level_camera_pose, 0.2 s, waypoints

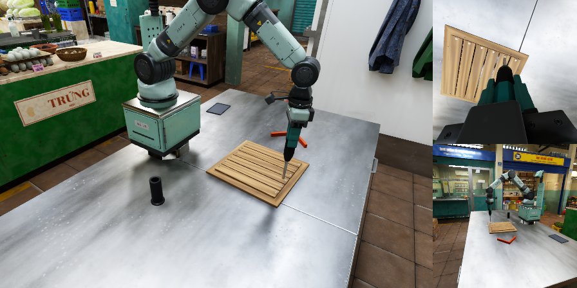R 253 425 711, 0 100 0, -11 0 -99, 32. Camera 649, 1 53 85, 100 -2 0
R563606428500600500489500401032

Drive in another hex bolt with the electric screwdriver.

R563609428500600500489500401022
